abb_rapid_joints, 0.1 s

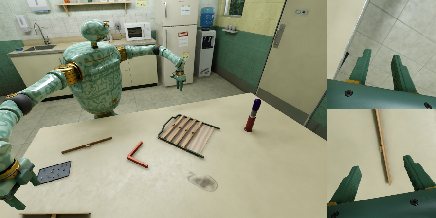R joints 96 76 -82 44 -130 112 83, 419 -716 168, 0 1 -100, -48 88 1, 70. L joints 103 52 -102 84 121 -95 118, 563 342 114, 1 0 -100, -84 55 0, 34. Torso joints 257. Base. Camera 977 -762 692, -38 74 -55, 90 44 -3
T_ROB_R: MoveAbsJ [96.0,76.4,-81.6,44.3,-129.6,111.7,82.8], vmax, fine, tool0;
T_ROB_R: g_MoveTo 70.3;
T_ROB_L: MoveAbsJ [102.5,51.6,-101.7,84.2,120.6,-94.8,117.9], vmax, fine, tool0;
T_ROB_L: g_MoveTo 33.9;
Set_torso [257.1];
Set_base [0.0,0.0,0.0];

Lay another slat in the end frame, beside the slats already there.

T_ROB_R: MoveAbsJ [95.5,76.6,-81.4,44.5,-129.1,111.2,83.5], vmax, fine, tool0;
T_ROB_R: g_MoveTo 65.3;
